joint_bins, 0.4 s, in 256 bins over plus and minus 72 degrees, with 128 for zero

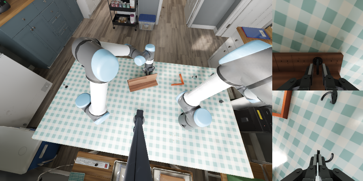R joints -57 3 131 116 80 -85, 389 -602 62, -1 34 -94, 44 -84 -31, 3. L joints 32 27 99 120 82 -125, 467 -32 66, -16 -7 -98, 40 -92 0, 20. Camera -100 9 842, 42 6 -91, 15 -99 0

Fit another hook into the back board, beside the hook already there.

144 116 125 114 130 187 0 129 118 132 133 127 134 60
